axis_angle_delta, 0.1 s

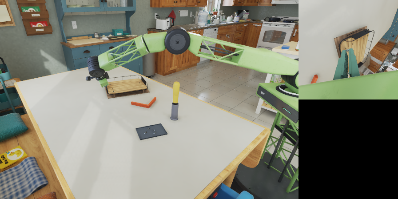R 1159 -267 113, -1 -67 -75, 41 -68 60, 6. Base. Camera 902 885 600, -3 -88 -47, -100 4 -1

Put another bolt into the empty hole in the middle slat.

position: -0.6 -1.6 -0.3; rotation: 0.38 -0.54 -0.75 8.6; gripper: 0.0
base: 0.0 0.0 0.0
